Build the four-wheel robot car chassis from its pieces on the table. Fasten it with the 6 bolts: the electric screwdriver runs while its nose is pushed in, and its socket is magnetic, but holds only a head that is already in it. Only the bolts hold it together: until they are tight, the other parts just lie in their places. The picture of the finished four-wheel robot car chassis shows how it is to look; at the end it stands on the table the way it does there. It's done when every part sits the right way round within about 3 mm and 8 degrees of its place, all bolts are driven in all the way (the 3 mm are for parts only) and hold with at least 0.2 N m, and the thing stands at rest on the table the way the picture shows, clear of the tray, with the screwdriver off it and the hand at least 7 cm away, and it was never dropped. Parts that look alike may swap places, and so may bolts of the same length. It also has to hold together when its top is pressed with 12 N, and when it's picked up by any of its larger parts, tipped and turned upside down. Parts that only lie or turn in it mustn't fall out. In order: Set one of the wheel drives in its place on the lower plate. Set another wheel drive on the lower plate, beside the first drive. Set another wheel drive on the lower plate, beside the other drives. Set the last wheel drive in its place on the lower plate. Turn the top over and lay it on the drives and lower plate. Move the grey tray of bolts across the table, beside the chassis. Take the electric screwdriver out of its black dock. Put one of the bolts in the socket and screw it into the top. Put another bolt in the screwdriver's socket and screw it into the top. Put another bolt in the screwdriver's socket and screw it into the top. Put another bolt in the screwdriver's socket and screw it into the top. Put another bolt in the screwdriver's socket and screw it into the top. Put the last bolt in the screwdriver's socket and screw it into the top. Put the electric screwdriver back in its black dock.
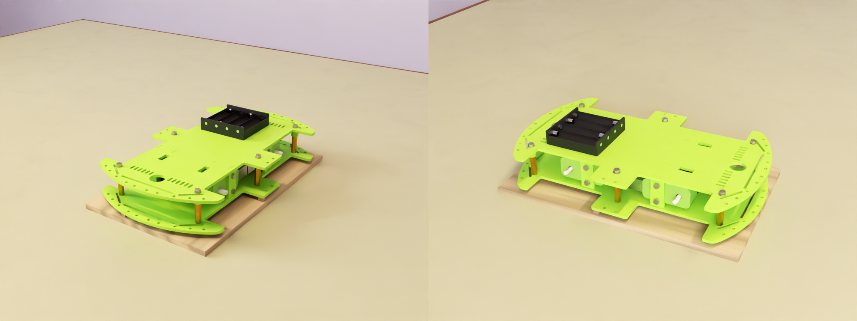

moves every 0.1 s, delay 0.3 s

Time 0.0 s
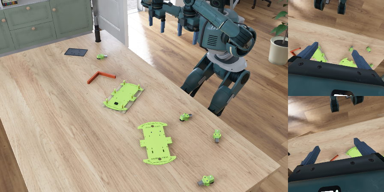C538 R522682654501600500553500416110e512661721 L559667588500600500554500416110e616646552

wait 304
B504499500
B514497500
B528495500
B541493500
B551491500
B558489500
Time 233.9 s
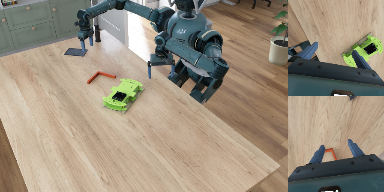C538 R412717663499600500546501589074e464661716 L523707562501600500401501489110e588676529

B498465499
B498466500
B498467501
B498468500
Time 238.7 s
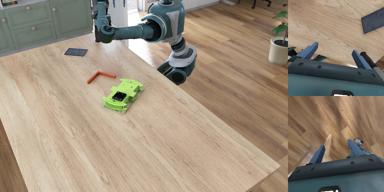C538 R454718845499600501599501514074e529661836 L437707696500600499433501575110e448676625

hold
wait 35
L494503502500503500500e500498501
L487507504500506500500e499496503
L475513507500511500500
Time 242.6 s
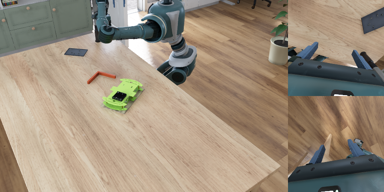C538 R454717845499600501599501514074e529661836 L437707696500600500433501575110e448676625

L464519509500516500500
L456524510500520500500
L454525510500521501500e490507519
L453525511500521501500
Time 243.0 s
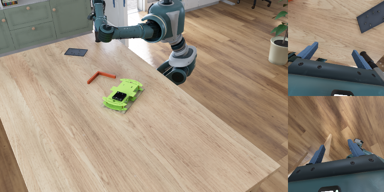C538 R454717845499600501599501514074e529661836 L429711698501600499443501582110e448675627

L453525511501521501500
L460522510501519501500
L469516507500515501500
L473513506500512501500
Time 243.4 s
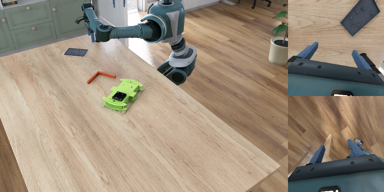C538 R454717845499600501599501514074e529661836 L410721703501600499470501595110e443679635

L473514506500511501500
L467519507500515501500
L461523509500518501500
L465525509500516500500
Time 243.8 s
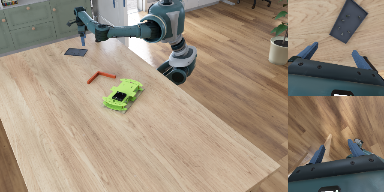C538 R454717845499600501599501514074e529661836 L397728706500600500491500600110e440682644

L475526508500512500500
L485522504500507501500
L493516502
L498508500
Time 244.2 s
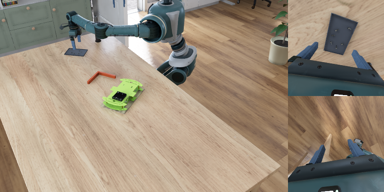C538 R454718845499600501599501514074e529661836 L382738710501600499514501599110e438686658

L500503500
hold
hold
hold
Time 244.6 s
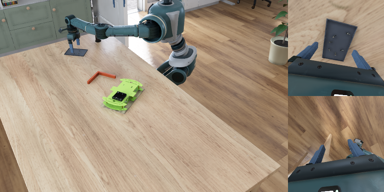C538 R454717845499600501599501514074e529661836 L380744710500600499519501598110e438689663

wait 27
L500501500
L500503501
L500506501501500500500
L501511501
L501514501
L501515501
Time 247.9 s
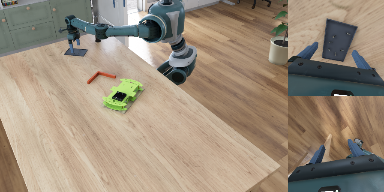C538 R454717845499600501599501514074e529661836 L380745710500600499518501598110e438689663

L500513501
L500509500
L500504500
hold
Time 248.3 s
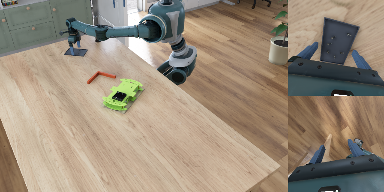C538 R454717845499600501599501514074e529661836 L380750711500600500518500598110e438692663

hold
L500501500500500500460
L500501500500500500460
L500501500500500500460
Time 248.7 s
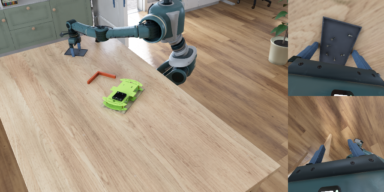C538 R454717845499600501599501514074e529661836 L380752711500600500518500598110e438693663

L500501500500500500460
L500501500500500500490
L500501500500500500490
L500501500500500500490
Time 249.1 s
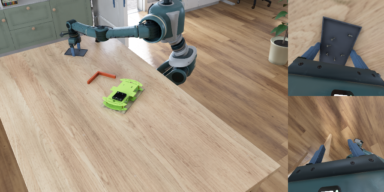C538 R454717845499600501599501514074e529661836 L380752711500600500518500598096e438693663

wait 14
L500496500
L500490500
L500477500
L500462501
L500452501
L500454500
L500463500
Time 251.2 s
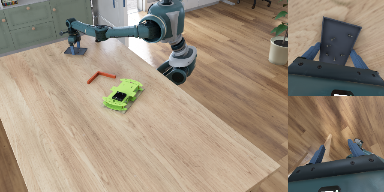C538 R454718845499600501599500514074e529661836 L380747711500600500518500598096e438691663

L501474501
L501485500
hold
hold
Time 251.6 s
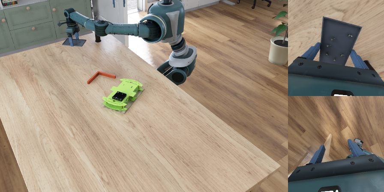C538 R454717845499600501599501514074e529661836 L380731711500600500518500598096e438683663

hold
hold
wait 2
B500500501
B500500507
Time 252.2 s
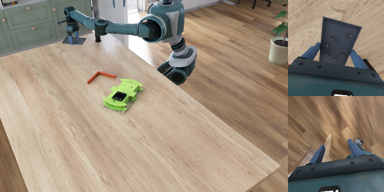C538 R454718845499600501599501514074e529661836 L380729711500600500518500598096e438682663

B500500516
L500496500 B500500527
B500500536
B500500546
B500500554
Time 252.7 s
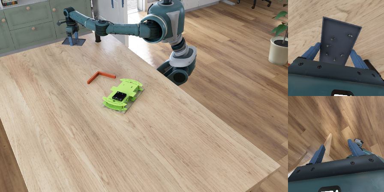C538 R450718842499600501598501517074e526661835 L380729706500600500515500599096e439682661

B500500562
B500500568
L501497500 B500500573
B500500578
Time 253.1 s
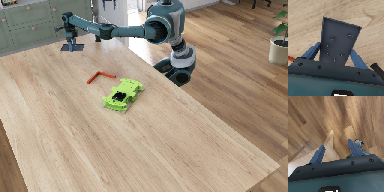C538 R432718826499600501595500531074e510661831 L383729681500600500501500600096e446682647

B500500581
B500500582
B500500581
B500500580
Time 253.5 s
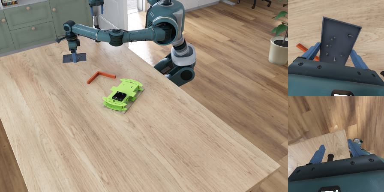C538 R409718798499600501586500552074e485661820 L394729646500600500479500598096e462682626

B500500578
B500500574
B500500569
B500500563
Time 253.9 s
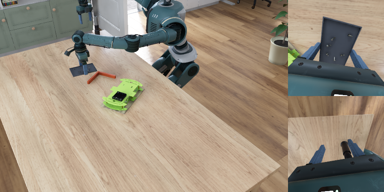C538 R393718762499600500571500571074e461661801 L414729610500600500456500590096e486682608

B500500555
B500500546
B500500538
B500500528
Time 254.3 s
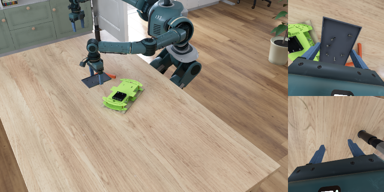C538 R386718730499600500555500583074e444661781 L437729585500600500439500579096e508682597

B500500519
hold
B492503501
B478507499
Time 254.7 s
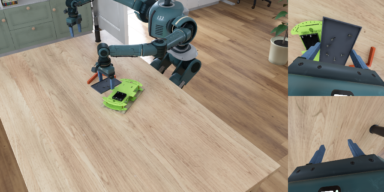C538 R385718713499600500546500589074e437661769 L450729574500600500431500573096e522682593

B463511500
B455514501
B456514500
B465511500
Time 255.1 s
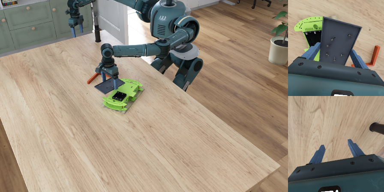C538 R390718713499600500546500589074e440661768 L457729575500600500431500572096e527682594

B481506500
hold
hold
hold
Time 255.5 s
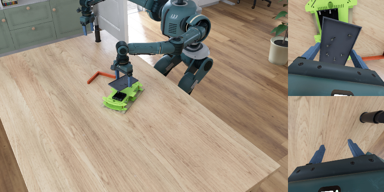C538 R408717718499600500546501589074e458661773 L475729580500600500431500572096e546682598

hold
hold
hold
hold
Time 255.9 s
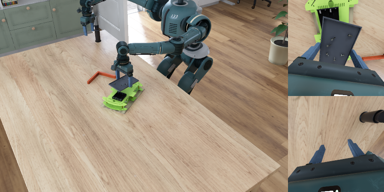C538 R408718718499600500546501589074e459661773 L474729580500600500431500572096e546682599

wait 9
R501499501500500500486
R506498505500499500500
R513497511500497500500
R523495521500495500500
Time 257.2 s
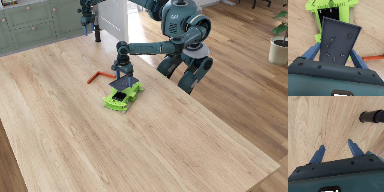C538 R408718718499600500546500589073e459661773 L474729580500600500431500572096e547682599

R531493529500494500500
R536491534500492500500
R538491536500491499500
R537489537500489499500
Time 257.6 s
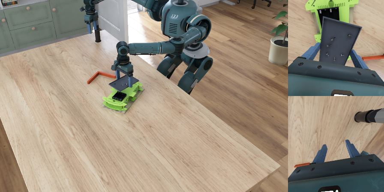C538 R415716724499600500541500591060e461661780 L474729580500600500431500572096e547682599

R533486537500486499500
R525482540500480500500
R516478543501475499500
R510475544501471499500
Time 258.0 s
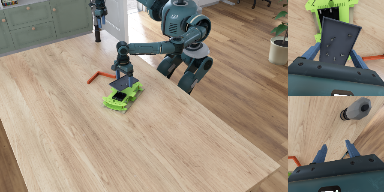C538 R430712738499600500527501596060e469664800 L474729580500600500431500572096e547682599

R506473541501469499500
R496476530501472499500e508501508
R484480516500477499500
R468484501500481500500
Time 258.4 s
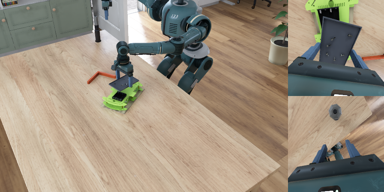C538 R437702756499600499490500600060e477671813 L474729580500600500431500572096e547682599

R457487490501485500500
R458493485501489500500
R466499486500492501500
R479505492500495501500
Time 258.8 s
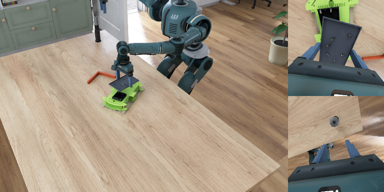C538 R428694761499600499459501591060e477669812 L474729580500600500431500572096e547682599

R490507497
R497505500
hold
hold
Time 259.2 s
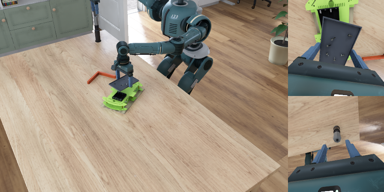C538 R416695756500600500450500586060e471662801 L474729580500600500431500572096e547682599

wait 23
R501500500500499500500
R501502501500497500500
R501505502499493500500
R501509503499488500500e502502505
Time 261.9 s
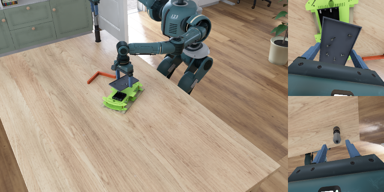C538 R415696756499600500450500586060e470663801 L474729580500600500431500572096e547682599

R500513503500485500500
R500518503500487500500
R500525503500491500500
R501530502500495500500
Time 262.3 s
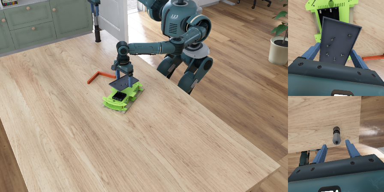C538 R415698757500600499439500579060e471664802 L474729580500600500431500572096e547682599

R501531501
R500528500
R500523500
R500516500
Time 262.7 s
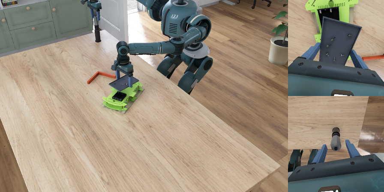C538 R415710758500600499430500571060e471668805 L474729580500600500431500572096e547682599

R500509501
hold
hold
R501500500499500500460
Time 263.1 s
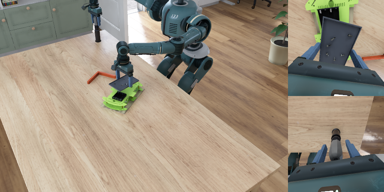C538 R415718757500600499430500571060e471671806 L474729580500600500431500572096e547682599

R501500500499500500460
R500500500500500500460
R500500500500500500460
R500500501500500500461
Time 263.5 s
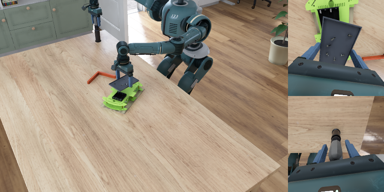C538 R415719757500600499430501571053e471672807 L474729580500600500431500572096e547682599

R501499501
hold
hold
hold
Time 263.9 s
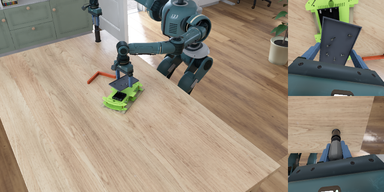C538 R415719757499600499430500571031e471672807 L474729580500600500431500572096e547682599

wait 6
R501495500e500492499 L501492500
R501488500e500486499 L501485500
R501480500e500480499 L500478501e500482500
R500474501e500476500 L500473501e500476500
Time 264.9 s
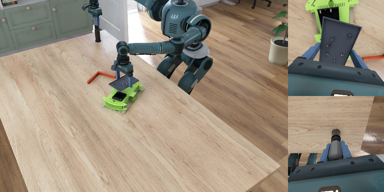C538 R415719757499600499430500571031e472672807 L474729580500600500431500572096e547682599

R500469501e500471500 L500469501e500471500
R500466500e500467500 L501465500e500467500
R501465500e500465501 L501463500e500465500
R501465500e499465502 L500462500e500464499
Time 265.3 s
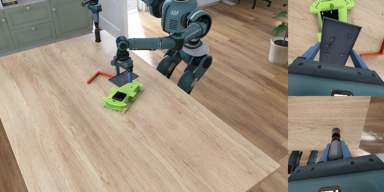C538 R415710757500600499430501571031e472664806 L474720580500600500431500572096e547675599

R501466501e498466502 L500463501e500465499
R500468501e497467503 L500465501e500467498
R500472500e496471504 L500470500e500472497
R500477500e496476504 L500476500e500477497
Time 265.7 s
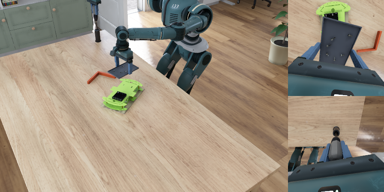C538 R415696757500600499430501571031e472650806 L474706580500600500431500572096e547661599

R501484500e496483505 L500482500e500483497
R501491501e496490505 L501489501
hold
L501497500
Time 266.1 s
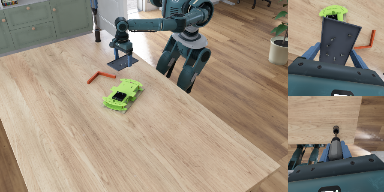C538 R415685757500600499430501571031e473638805 L474695580500600500431500572096e547649600

hold
hold
hold
hold
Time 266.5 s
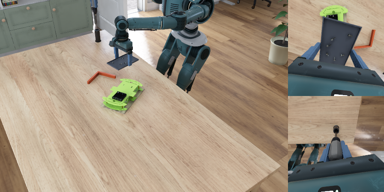C538 R415684757500600499430501571031e472636806 L474695580500600500431500572096e547646599

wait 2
B501502500
B502505500
B503508500
B504512500
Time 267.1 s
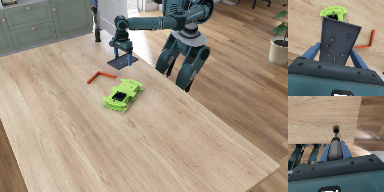C538 R415684757500600499430501571031e472636806 L474694580500600500431500572096e547646599

B505516500
B507519500
B508522500
B509525499
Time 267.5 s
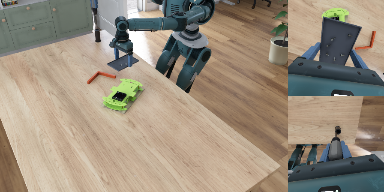C538 R416684753500600499430501571031e473636803 L475694576500600500431500572096e547646596

B510527499
B511530500
B511532500
B512535500
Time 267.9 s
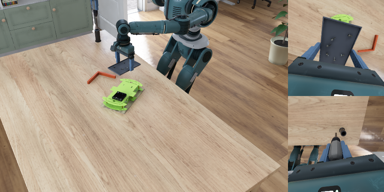C538 R418684743500600499430501572031e475636793 L477694566500600500431500572096e549646586

B513536500
B514538500
B514539499
B514539499
